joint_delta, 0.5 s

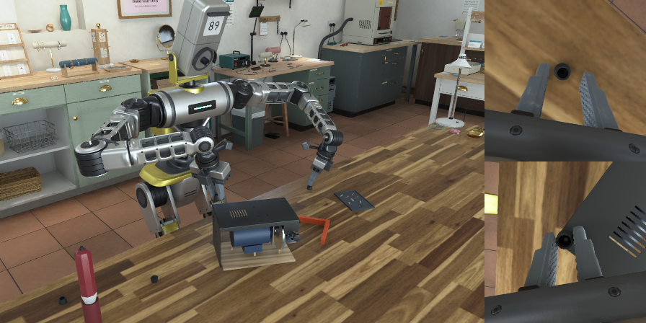R joints 79 54 -77 118 -80 83 -46, 360 -138 947, -12 32 -94, 94 34 0, 19. L joints 51 83 -76 102 -86 82 -139, 284 411 798, -32 -14 -94, -41 91 0, 34. Torso joints 390. Base. Camera 1279 -859 1531, -69 62 -38, 67 75 0

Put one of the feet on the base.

R480502491503479479500481 L498499499499499497499500 B500500500
